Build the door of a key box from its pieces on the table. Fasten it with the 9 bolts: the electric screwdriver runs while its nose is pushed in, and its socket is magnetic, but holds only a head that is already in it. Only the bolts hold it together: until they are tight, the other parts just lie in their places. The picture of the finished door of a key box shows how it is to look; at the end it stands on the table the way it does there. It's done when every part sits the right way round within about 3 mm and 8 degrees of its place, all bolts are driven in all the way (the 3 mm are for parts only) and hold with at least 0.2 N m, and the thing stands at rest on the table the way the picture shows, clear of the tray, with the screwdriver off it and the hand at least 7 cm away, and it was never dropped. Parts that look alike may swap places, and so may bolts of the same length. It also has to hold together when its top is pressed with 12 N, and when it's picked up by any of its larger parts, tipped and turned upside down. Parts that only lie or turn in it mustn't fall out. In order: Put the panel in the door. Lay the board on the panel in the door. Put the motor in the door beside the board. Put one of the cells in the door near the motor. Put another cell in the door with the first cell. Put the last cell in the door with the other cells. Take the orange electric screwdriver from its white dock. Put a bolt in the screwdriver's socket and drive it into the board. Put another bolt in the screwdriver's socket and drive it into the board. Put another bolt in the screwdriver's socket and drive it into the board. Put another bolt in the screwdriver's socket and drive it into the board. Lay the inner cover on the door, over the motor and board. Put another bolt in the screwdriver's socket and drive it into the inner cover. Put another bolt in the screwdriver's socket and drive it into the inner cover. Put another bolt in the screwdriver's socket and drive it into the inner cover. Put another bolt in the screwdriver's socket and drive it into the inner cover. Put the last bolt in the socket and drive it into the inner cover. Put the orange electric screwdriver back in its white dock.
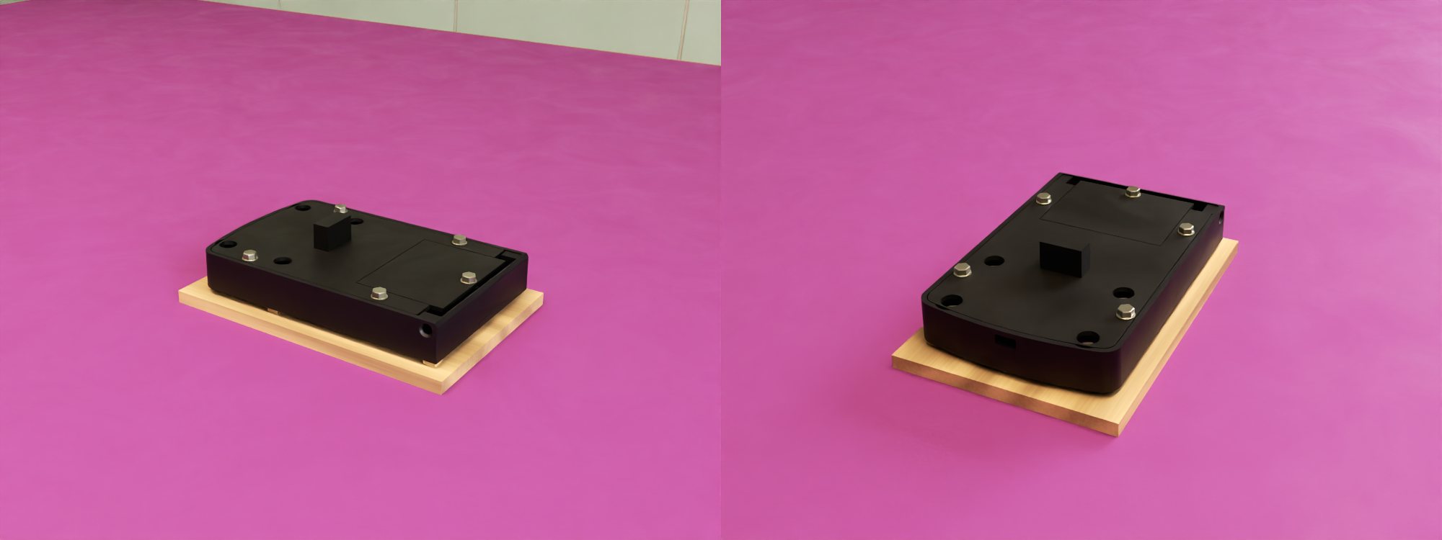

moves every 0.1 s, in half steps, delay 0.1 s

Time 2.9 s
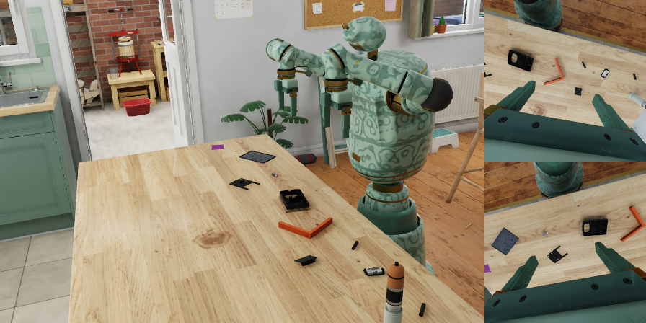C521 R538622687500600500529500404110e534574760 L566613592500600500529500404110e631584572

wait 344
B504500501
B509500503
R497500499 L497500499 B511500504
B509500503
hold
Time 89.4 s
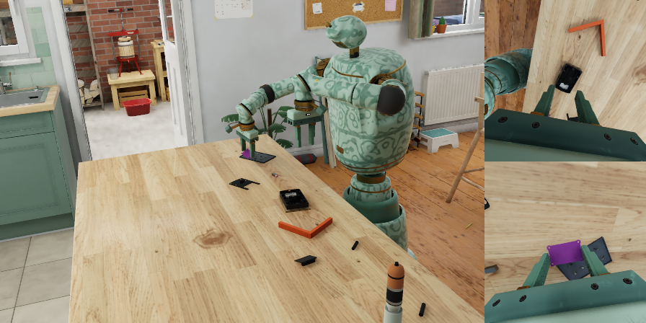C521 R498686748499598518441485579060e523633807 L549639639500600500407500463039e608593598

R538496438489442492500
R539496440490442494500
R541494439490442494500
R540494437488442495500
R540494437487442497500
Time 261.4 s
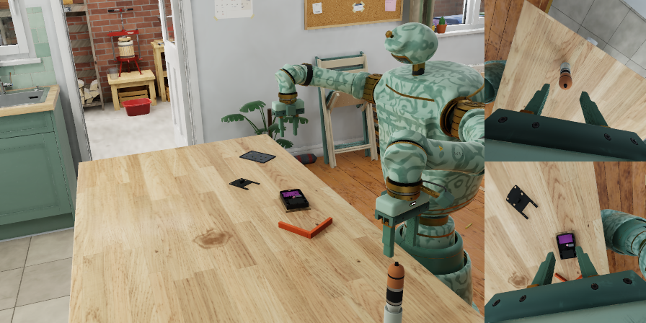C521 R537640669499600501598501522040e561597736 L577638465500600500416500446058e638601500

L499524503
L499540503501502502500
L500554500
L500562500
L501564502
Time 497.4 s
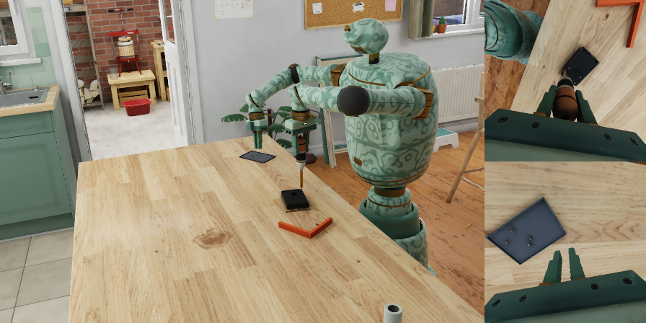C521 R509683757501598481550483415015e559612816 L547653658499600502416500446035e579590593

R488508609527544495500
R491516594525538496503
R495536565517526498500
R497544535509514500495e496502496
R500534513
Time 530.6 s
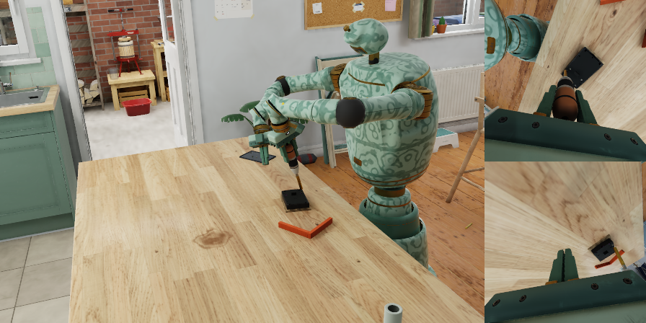C521 R516682702505583444594477475002e542623798 L538655653522596516419527448035e578598593

R505492408476472528500e481526454 L481432512518496522500
R504492419479478524500 L463442503530496519500
R505494439483484520500 L447454502534498514500
R503498465490490512500 L437466509533498512500
R501498484495496507500 L437486518522498509500
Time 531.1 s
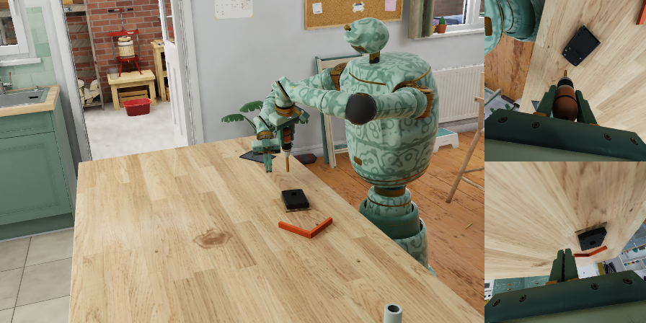C521 R518680679503570429600497502002e538630786 L532640655502594534416520450035e583596587

R503498492497498504500 L446506523510498506500
L461514520
L477510512
L487504506
L496500504
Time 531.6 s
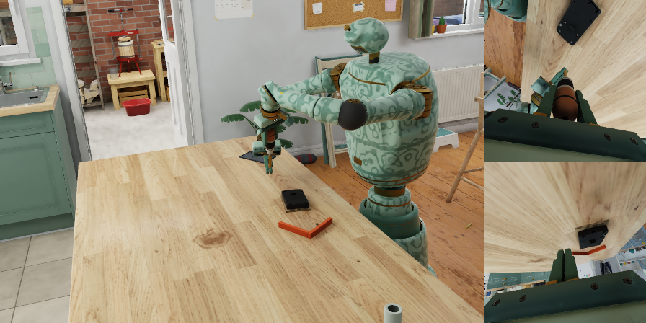C521 R518680677503568427600500504002e537631785 L518640659497590544415521451035e578601592

L499498503
hold
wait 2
L501498502
hold
hold
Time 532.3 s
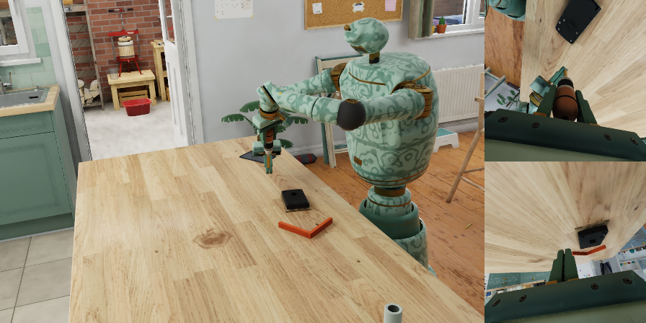C521 R518680677503569427600500504002e537631785 L517641660497590543416521451035e577601593

hold
L502496499
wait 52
L503504501
L505512502
L505514502
L504510500502500499500
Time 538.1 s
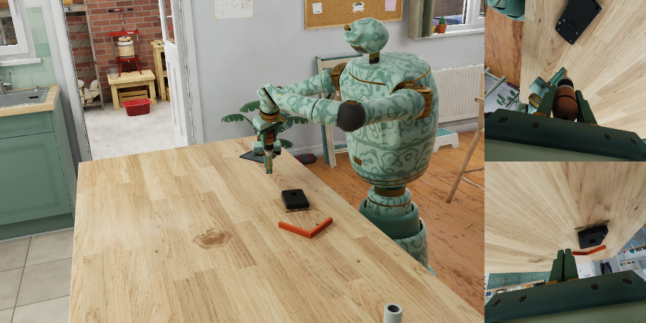C521 R518680677503569427600500504002e537631785 L518643660497590543416521451035e577602593

L503504501
L504502503
hold
L501498502
hold
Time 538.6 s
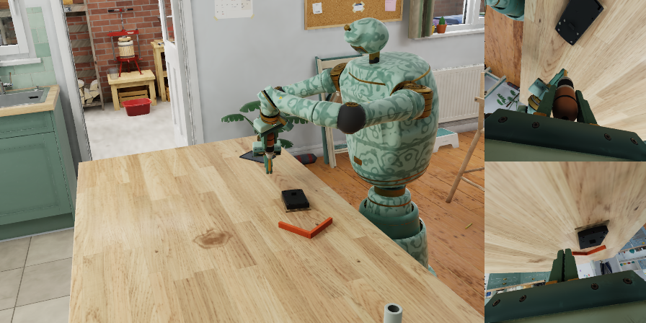C521 R518680677503569427600500504002e537631785 L518645660497590544416521451035e577603593

hold
L503498501
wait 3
L501500502
L500506504
L501508506
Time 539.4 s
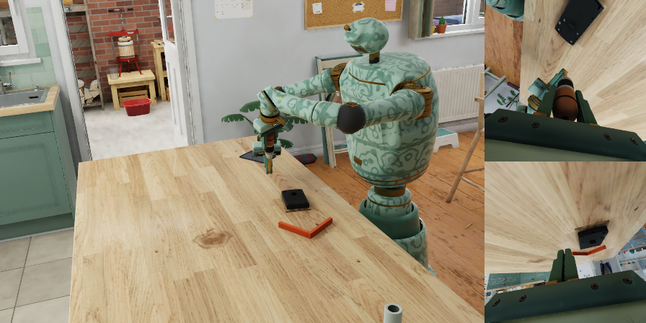C521 R518680677503569428600500504002e537631785 L518645660497590544416521451035e577603593

L501510506
R501492497 L501508506
L503506505
L503504505
hold
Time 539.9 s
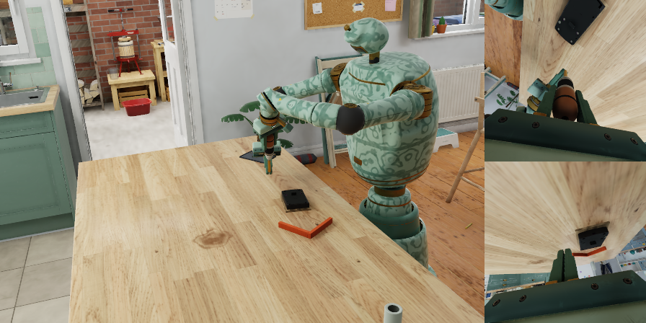C521 R518681677503569428600500504002e537631785 L518646661497590544416521451035e577604594

L503500501
L502494499
L502494499
hold
hold
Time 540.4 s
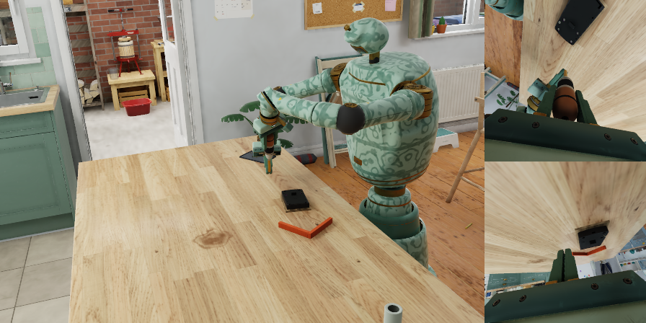C521 R518680677503569428600500504002e537631785 L518646661497590544416521451035e577604593

hold
hold
R502498499498500501514
R502498499498500501506
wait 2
R503498501500500500506
L502494499
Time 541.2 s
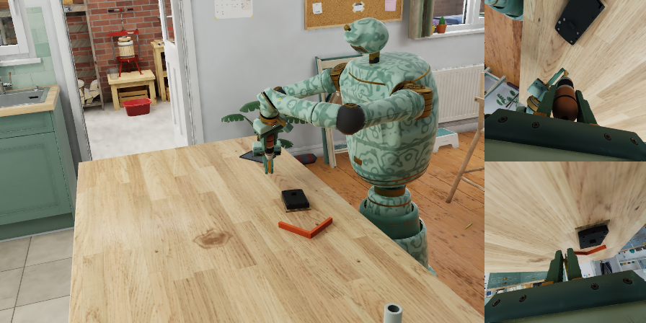C521 R518680677503568427600501504009e538631785 L518646661497590544416521451034e577604594

L501490497
R500500500 L502486495
L502486495
L503490496
hold
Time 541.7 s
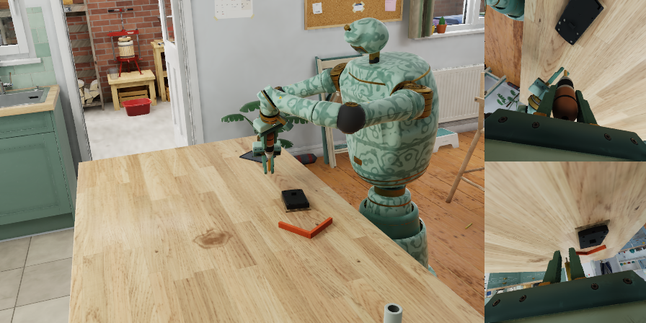C521 R518680677503568427600501504015e538631785 L518644660497590544416521451034e577603593

hold
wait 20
R503498501 L500496500
R502492508 L500488500
R502484517 L503480496498500501500
R501476533502500499500 L513484482489500501500
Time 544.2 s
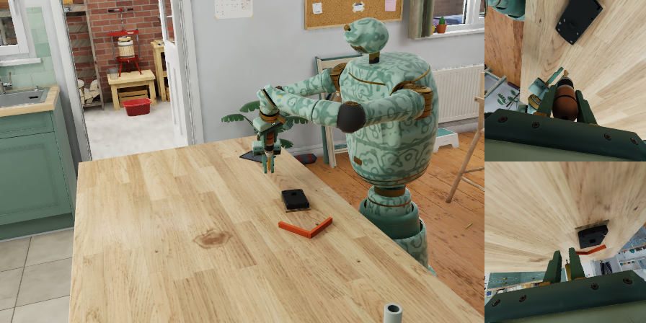C521 R518679678502568427600501504015e538631786 L518643660497590544416521451034e577603593

R499474552506500499500 L525492465478500500500
R495486574515500499500 L534504452470500499500
R490502592522500500500 L535512444468500498500
R490512599527500500500 L535516444468500498500
R489516602531502500500 L536518446468500498500
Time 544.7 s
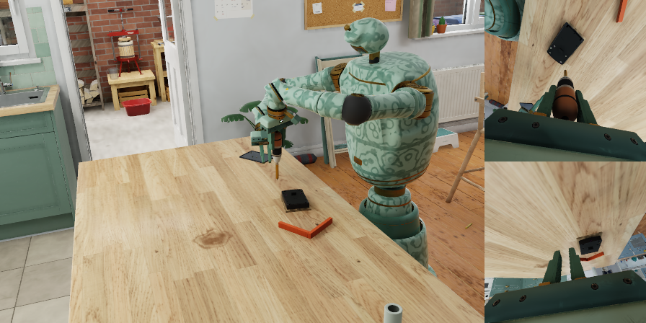C521 R516676697502577436600500504015e542624796 L525644648498598521416509447034e580596590

R487516603531502500500 L531526455472500498500
R486514601531500500500 L523532466479500499500
R489514602531500500500 L513528482488500499500
R491512603530502498500 L506518495
R491510606531502500500 L503510501
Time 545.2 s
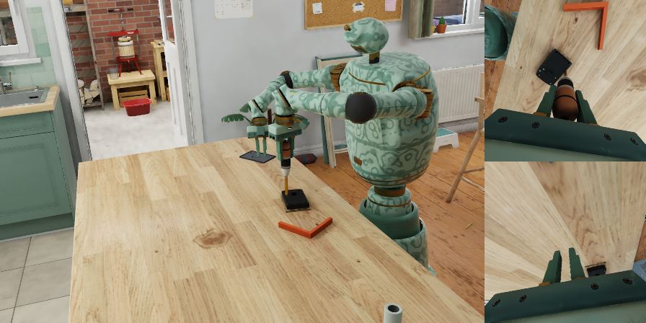C521 R512680725501592460600500502015e548618806 L531652639499600502416500446034e583594587

R491512607530502501500 L500504500
R490512604530502501500e520482521 L500500500
R490512604531502500500
R487510603531502500500
R488514600530502501503
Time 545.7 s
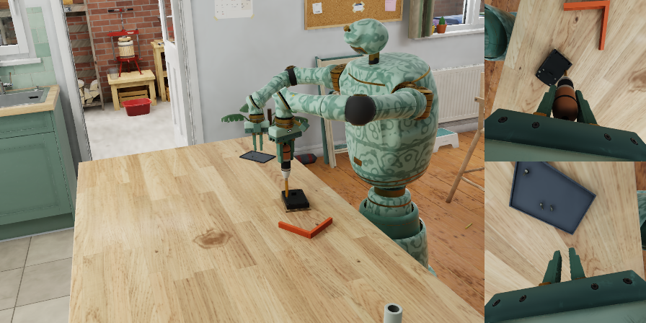C521 R509683754500599487600500500015e555613813 L531653639499600502416500446034e583595587

R491532572521500501500
R496546540513500500500
R500540518507500501495
R500524504
R501512502
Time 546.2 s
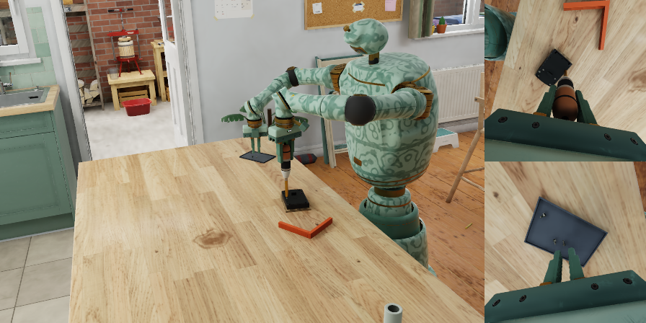C521 R507692767500600501600500500013e556615814 L531653639499600502416500446034e583595587

hold
hold
R502500499
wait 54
R501506502500502500500 L503502501
R499514503500502500503 L503508501
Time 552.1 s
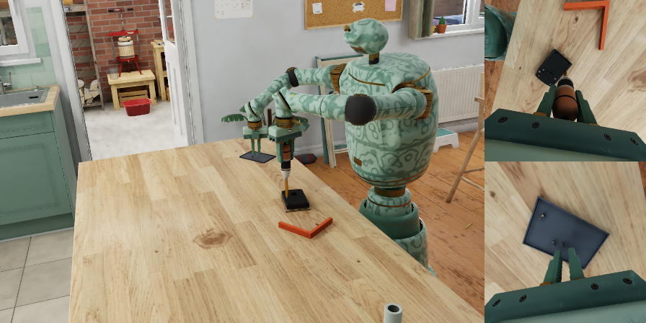C521 R507693767499600501600501500013e556615814 L531653640499600502416500446034e583595587

R499518503 L502510499
R501518502500502500494 L502506499
R501514502 L502504499
R500508500 L502502499
R502504499 L502500499
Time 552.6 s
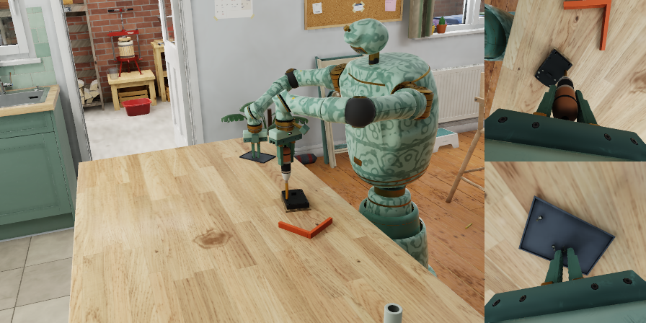C521 R506698768500600501600500498011e555617813 L531656639499600502416500446034e583597587

R503504501 L502500499
hold
L500498500
hold
hold
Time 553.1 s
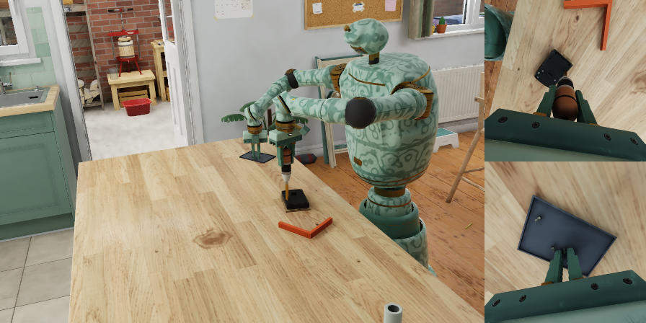C521 R506699768499600501600501498011e555617813 L531656639499600502416500446034e583598587

L502496499498500501500
R503500501500500500489
L500502500
R500500500 L500506500
L500508500
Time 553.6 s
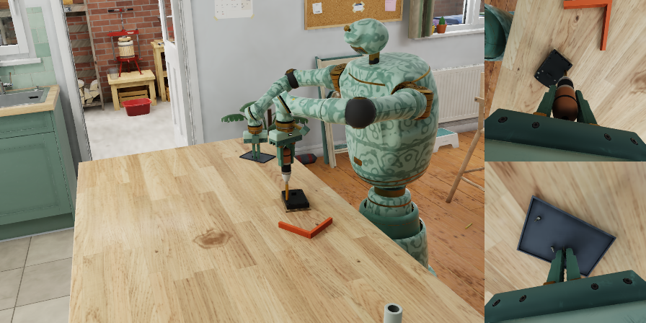C521 R507699768499600501600501498006e556617813 L531657639499600502416500446034e583598587

L502508499
L502508499
L502510499
hold
L500508500
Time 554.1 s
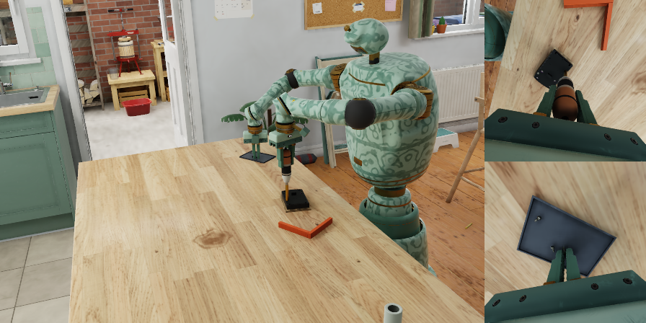C521 R507699768500600501600501498006e555617813 L532658640499600502416500446034e582599587

R502498499
R505498497
R509498495
R511500495 L501508497
hold
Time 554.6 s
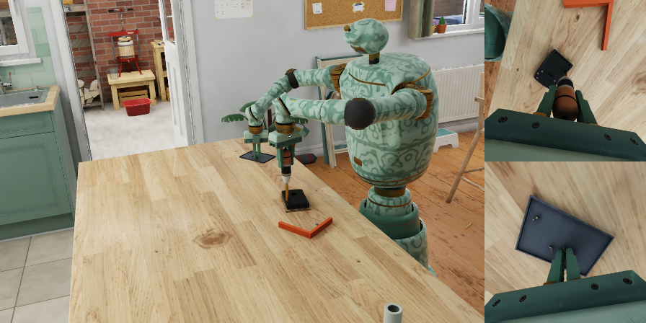C521 R508699767499600501600501498006e556617813 L531658640499600502416500446034e582599587

R501500497500500500514
R501498497500500500507
hold
R500500500
hold
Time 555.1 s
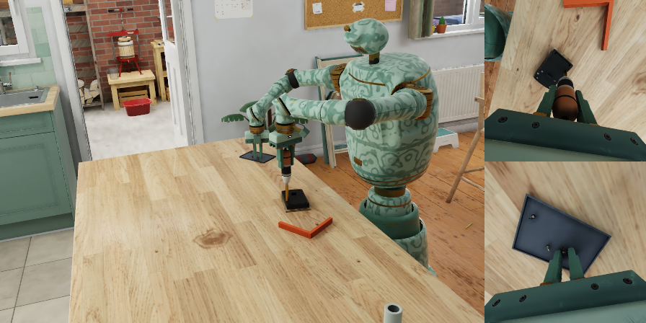C521 R509699767499600501600501498013e556617813 L531658640499600502416500446034e582599587

L500508500
hold
R500498509504500500500
R500498518511500499500
R499498521513500500500
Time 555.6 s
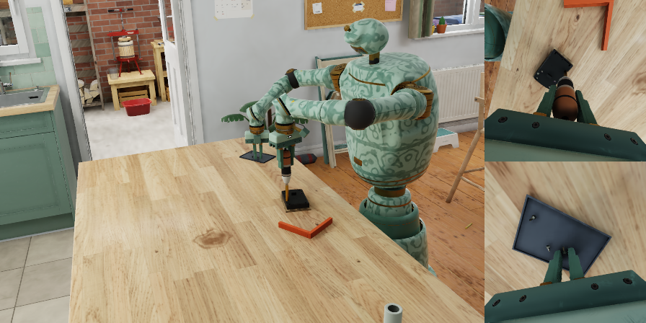C521 R509699767499600502600501498013e556617813 L531658640499600502416500446034e582599587

R500496518511500499500 L501508497
R500496513508500498500
R500498509504500500500
hold
hold
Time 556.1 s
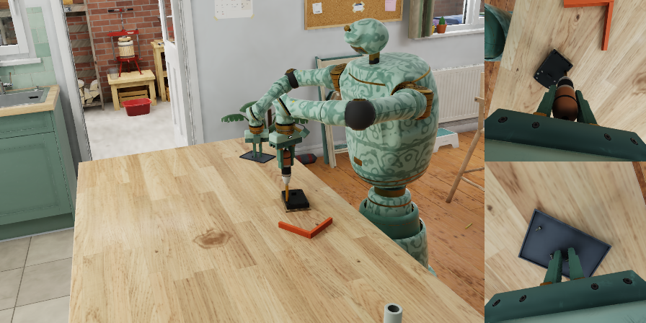C521 R508698772500599511600500498013e556617813 L531659640499600502416500446034e582599587

L500508500
hold
hold
hold
L502508499
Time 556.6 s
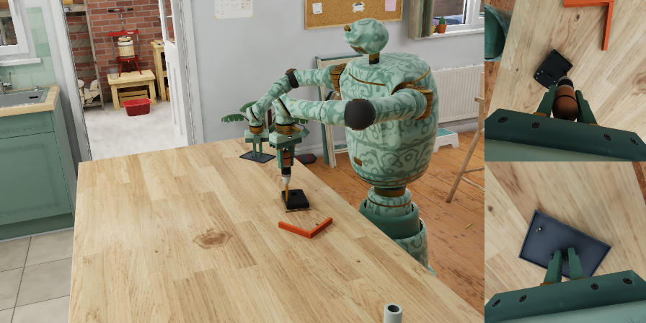C521 R509698772500599511600500498013e556617813 L531659640499600502416500446034e582599587

hold
hold
hold
L499508498
hold
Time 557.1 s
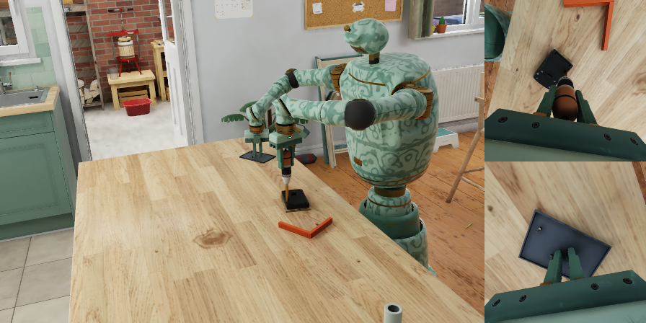C521 R509698772500599511600500498013e556617813 L532659640499600502416500446034e582599587

hold
hold
hold
hold
hold
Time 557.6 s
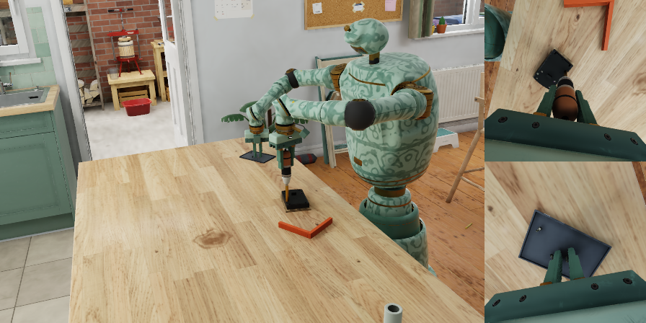C521 R509698772500599511600500498013e556617813 L531659640499600502416500446034e582599587

hold
hold
hold
hold
hold
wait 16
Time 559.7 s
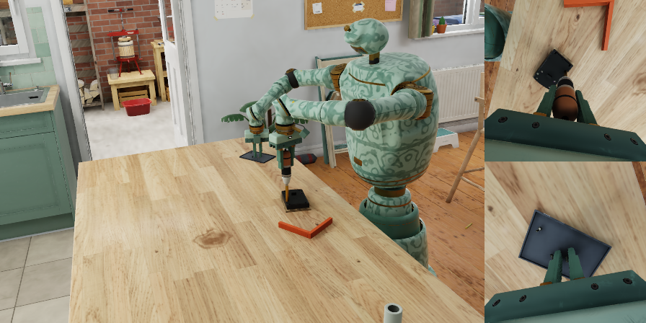C521 R509698772500599511600500498013e556617813 L531659640499600502416500446034e582599587

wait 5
L503506501497500504500
R500502500502498499500 L506502504495500507500
R499502498500496500497 L509500504495500507500
R501502497500496500506
hold
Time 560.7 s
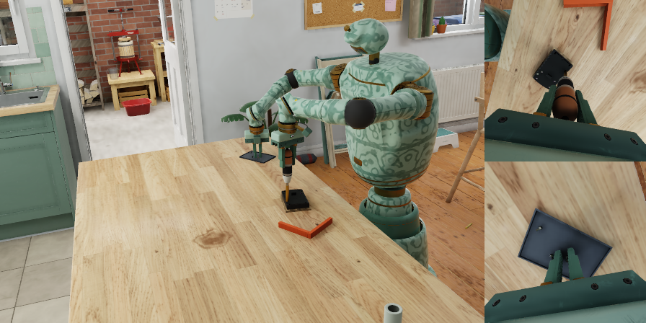C521 R508699772500599511600500500009e555617813 L533658641495600499416496446034e582598587

R502502499500498500500
R500502500500498500491
hold
hold
hold
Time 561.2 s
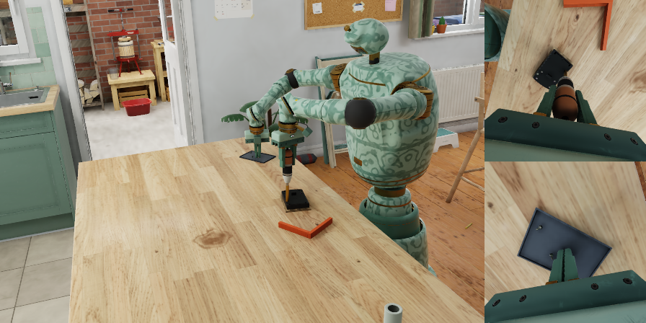C521 R509699771500599511600500502002e555617813 L533658640495600500416496446034e583598587

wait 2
L504504503497500504500
L512500505494500510500
R500498500 L516498510491500513500
R501488502 L519502511490502516500
R502472499 L522504512488502517500
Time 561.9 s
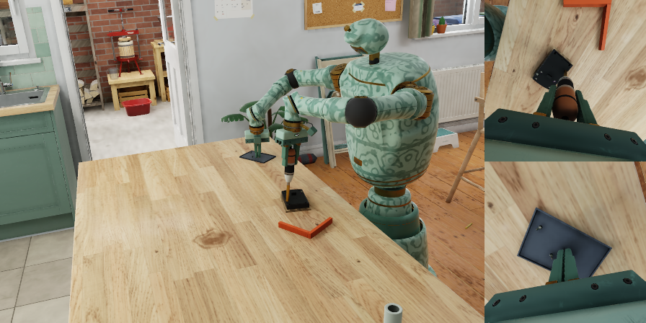C521 R509698772500599511600500502002e555617813 L535658642488599495417487446034e583597586

R502450490498500501500 L523504511488500517500
R502444472493500499500 L521504510488500517500
R506460436481500498500e490486494 L519504511489500514500
R509480406474500497500 L516504510489500514500
R509488393470500499500 L513504509490500512500
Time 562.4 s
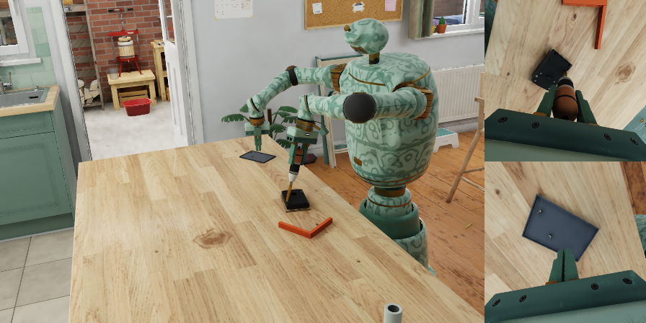C521 R509687762500600502600500502002e556614814 L541660646472595485420469449034e583594587

R511492389469498500500 L510502506493500508500
R512492391469498500500 L505498502
R510492392468500498500 L502492499
R511492394468500498500 L496486497503500496500
R514492394469500500500 L490478494506500490500
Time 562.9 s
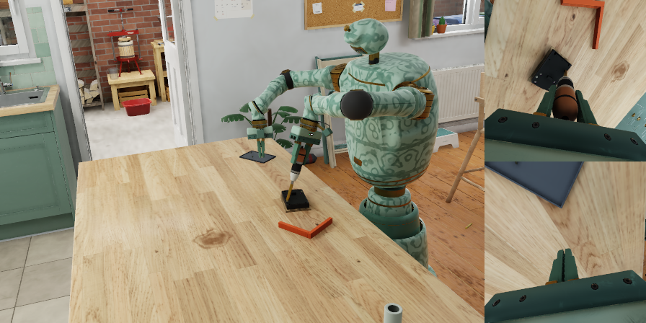C521 R512685732501596474600499503002e549617807 L542659646468593482421463450034e581592589

R514492394469498500500 L481466489510500484500
R511490394467498501500 L474454488517500480500
R508488395467500501500e478520466 L471450497525500478500
R507488398469500500500 L473450509530502480500
R508488400469500500500 L479456524536502486500
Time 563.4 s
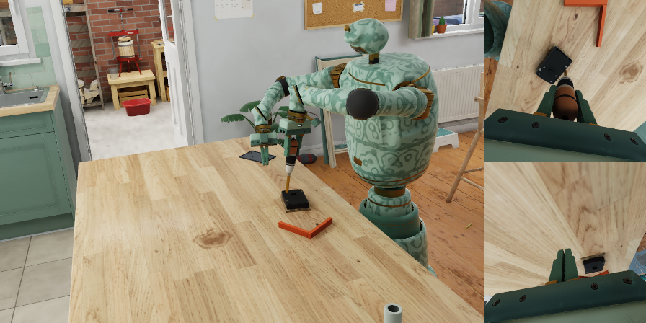C521 R516683703502585447600500504002e543623798 L536649645486599498417487446034e584591586

R508488404469500500500 L482460531538502490500
R506488414474500502500 L484460535538502492500
R505490430479500502500 L479466538538502495500
R506492454485500501500 L470474538535502494500
R503498476 L460486536529500495500
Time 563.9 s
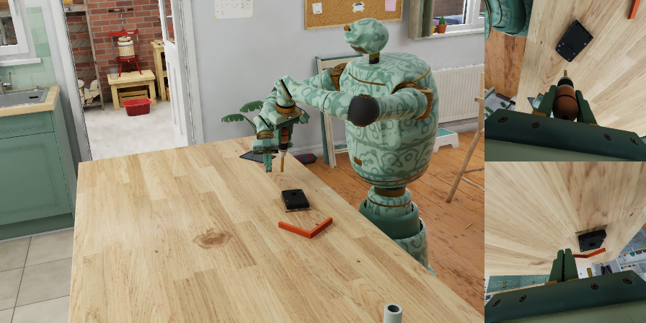C521 R518680680503570429600500505002e538630787 L530639654495594534415514449034e584596585

R501500488496500500500 L450504530516500496500
R503500492 L454514521
L469512514
L483504506
L494500501
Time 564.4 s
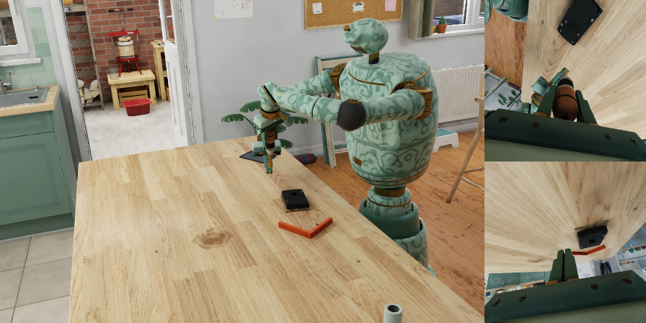C521 R518680677503568427600500505002e538632785 L518641660498590544415522451034e578601593

L498498501
hold
L500498500
hold
hold
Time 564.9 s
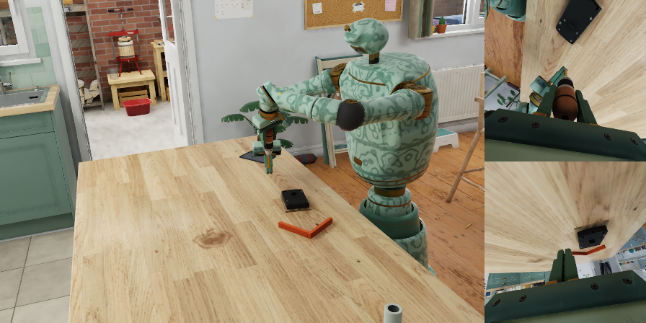C521 R518680677503568427600500505002e538632785 L517641660497590543416521451034e577601594

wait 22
L504502503
L506510504
L505512502
R501498502 L503508501
L504504503
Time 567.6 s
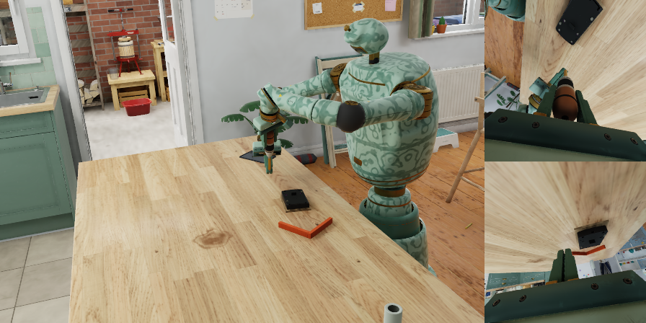C521 R518680677503568427600500505002e538632785 L518643660497590543416521451034e577602593

L504502503
L503500501
R502498499 L500500500
hold
hold
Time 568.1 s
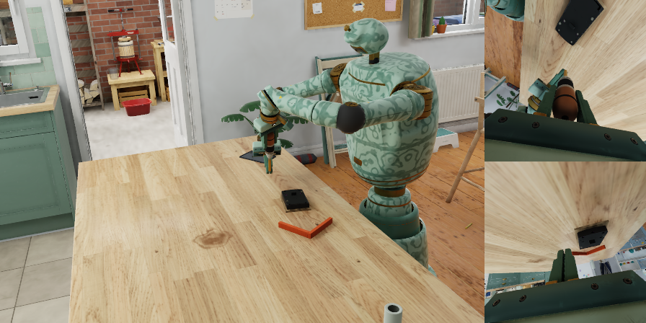C521 R518680677503568427600500505002e538632785 L518645660497590543416521451034e577603593

L503498501
hold
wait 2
L501496502
L503494501
hold
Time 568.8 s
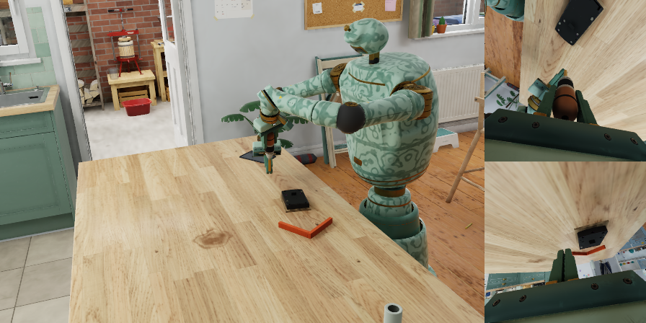C521 R518680677503568427600500505002e538632785 L518644660497590543416521451034e577603593

L500496500503500501500
L500498500
hold
L501498502
hold
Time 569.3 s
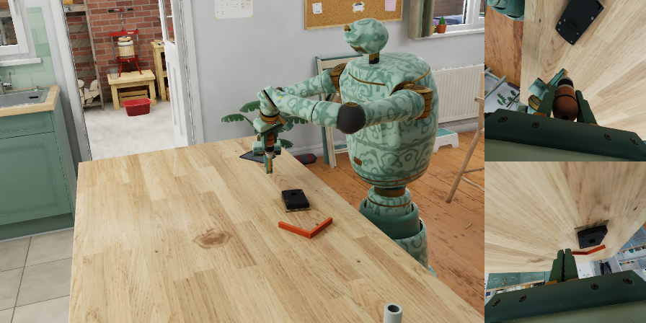C521 R518680677503568427600500505002e538632785 L518644660497590544415521451034e577603593

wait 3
L501498502
L502504504
L500508504
L501510506
L501510506
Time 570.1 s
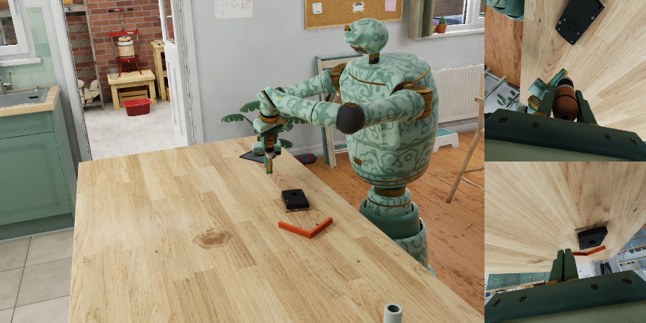C521 R518681678503569428600500504002e538632785 L518645661497590544415522451034e577604593

hold
L503506505
hold
L502502504
L502496499
